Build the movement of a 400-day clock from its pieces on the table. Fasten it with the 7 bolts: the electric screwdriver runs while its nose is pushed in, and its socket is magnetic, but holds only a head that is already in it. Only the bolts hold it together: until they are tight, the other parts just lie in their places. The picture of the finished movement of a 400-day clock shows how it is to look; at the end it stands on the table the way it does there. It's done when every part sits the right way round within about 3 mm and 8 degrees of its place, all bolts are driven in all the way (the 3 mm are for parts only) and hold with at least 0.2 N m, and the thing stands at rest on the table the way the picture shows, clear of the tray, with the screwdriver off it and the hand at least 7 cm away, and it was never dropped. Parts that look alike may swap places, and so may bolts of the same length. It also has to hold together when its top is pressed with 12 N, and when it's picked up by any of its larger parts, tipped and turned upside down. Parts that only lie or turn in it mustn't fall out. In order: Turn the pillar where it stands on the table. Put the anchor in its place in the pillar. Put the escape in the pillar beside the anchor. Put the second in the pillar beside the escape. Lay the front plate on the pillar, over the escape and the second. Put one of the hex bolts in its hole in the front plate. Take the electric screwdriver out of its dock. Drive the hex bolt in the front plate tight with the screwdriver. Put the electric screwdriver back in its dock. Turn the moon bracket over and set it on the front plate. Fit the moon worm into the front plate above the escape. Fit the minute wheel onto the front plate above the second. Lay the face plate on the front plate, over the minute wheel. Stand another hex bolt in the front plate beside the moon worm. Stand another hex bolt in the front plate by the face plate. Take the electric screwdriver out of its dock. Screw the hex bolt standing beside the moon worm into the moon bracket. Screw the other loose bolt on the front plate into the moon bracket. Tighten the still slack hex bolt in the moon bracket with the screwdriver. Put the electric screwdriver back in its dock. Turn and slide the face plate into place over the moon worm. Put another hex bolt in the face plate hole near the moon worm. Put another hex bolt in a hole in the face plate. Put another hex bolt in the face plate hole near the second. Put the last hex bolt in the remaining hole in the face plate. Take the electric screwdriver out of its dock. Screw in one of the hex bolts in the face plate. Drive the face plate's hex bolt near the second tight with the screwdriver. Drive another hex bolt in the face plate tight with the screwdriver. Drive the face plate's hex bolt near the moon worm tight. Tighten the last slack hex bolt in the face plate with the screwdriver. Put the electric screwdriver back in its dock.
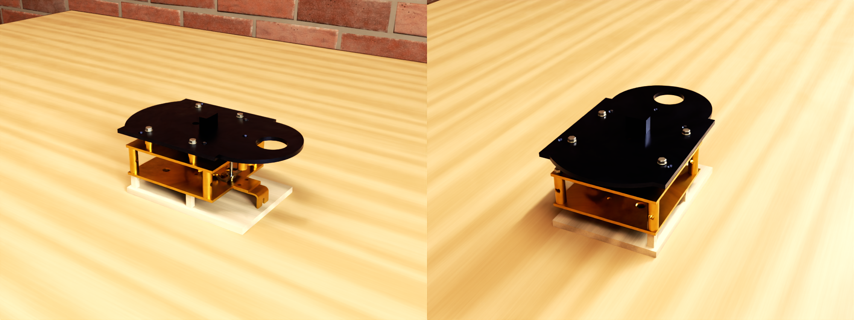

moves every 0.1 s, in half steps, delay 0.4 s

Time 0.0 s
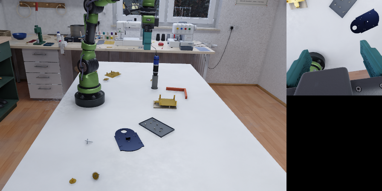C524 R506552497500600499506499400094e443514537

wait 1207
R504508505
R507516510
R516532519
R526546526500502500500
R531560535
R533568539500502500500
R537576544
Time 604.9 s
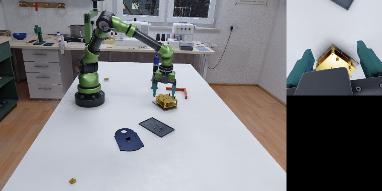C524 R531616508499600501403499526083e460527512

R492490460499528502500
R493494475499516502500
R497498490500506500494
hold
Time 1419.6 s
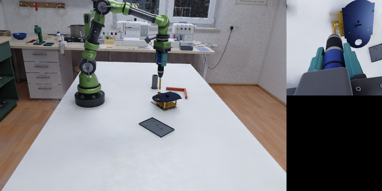C524 R529587558503600500557498418035e452515549

R494484604500486500500
R494482604500486500500
R492484600500486500500
R491490587500488500500
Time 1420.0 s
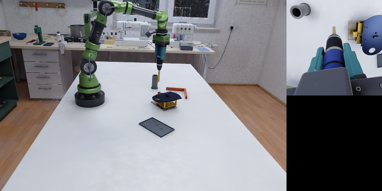C524 R529583581502600500566499425035e455517554

R494510563500492500500
R498540530502496501500
R499560509
R498566499
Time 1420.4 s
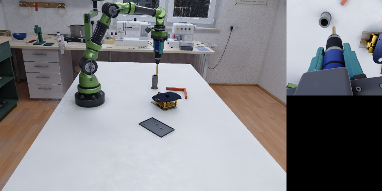C524 R527580602502600500573498432035e460520561

R498564499
R498564499
R498554499
R498536499
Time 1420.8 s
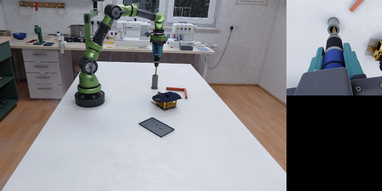C524 R526592606501600500574499433035e462522563

R500518500
R500508500
R500504500
hold
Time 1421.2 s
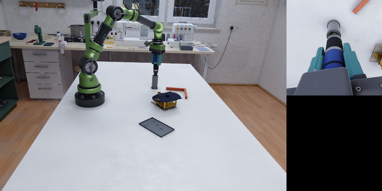C524 R526604606501600500574499433035e464523564

hold
hold
hold
hold
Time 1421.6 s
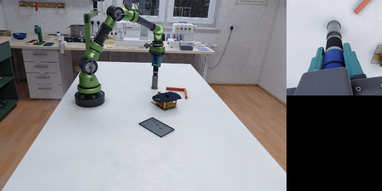C524 R526605606501600501574500433035e465523564

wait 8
R500500500500498497523
hold
hold
hold
hold
hold
hold
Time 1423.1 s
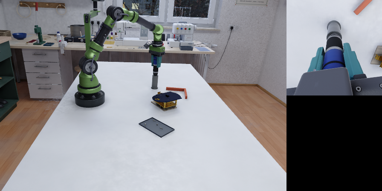C524 R526606606502600501575499433035e465523564

hold
R500500500
hold
hold
hold
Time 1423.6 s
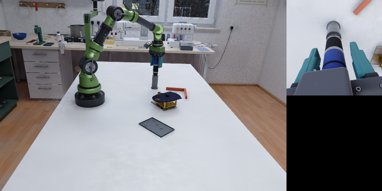C524 R526605606502600500575499434058e465523564

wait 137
R500498500
R498492499
R498482499
R503466500
R504448501
R503432500
R501424491499496502497
R504426471499486502507
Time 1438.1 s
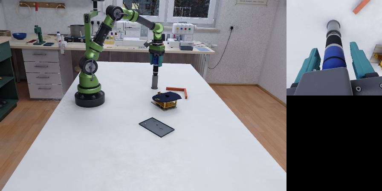C524 R526601606502600500575499434058e464522564

R509438450500476500490
R513452431500466500500
R517464419500460500491
R519476410499454502500
